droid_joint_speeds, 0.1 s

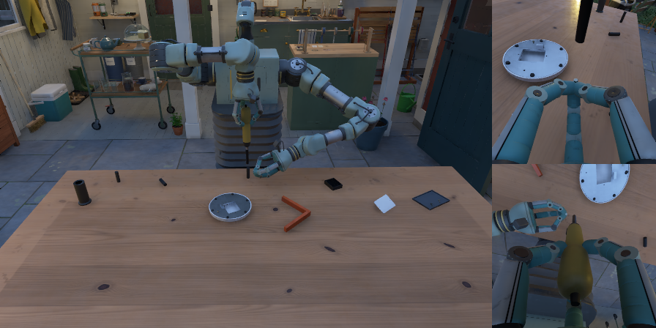R joints 114 15 -90 100 -102 112 -26, 421 -3 1061, -1 1 -100, -25 -97 0, 23, tips 0 -19 145, 18 10 145, -16 9 145. L joints 55 54 -91 124 -141 9 -39, 410 34 836, 30 -89 -34, -69 -45 57, 0, tips 0 5 143, 4 -1 143, -5 -3 144. Torso joints 306. Base. Camera 1535 1 1545, -86 -1 -51, 0 100 -1

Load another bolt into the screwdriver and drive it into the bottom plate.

[0.00, 0.00, 0.00, 0.00, 0.00, 0.00, 0.01, 0.95, 0.000, 0.000, 0.000, 0.000, 0.000, 0.000, 0.000, 0.000, 0.000, -0.07, -0.17, 0.12, -0.06, -0.07, 0.15, -0.02, 0.76, 0.000, 0.000, 0.000, 0.000, 0.000, 0.000, 0.000, 0.000, 0.000, 0.000, 0.000, 0.000, 0.00]
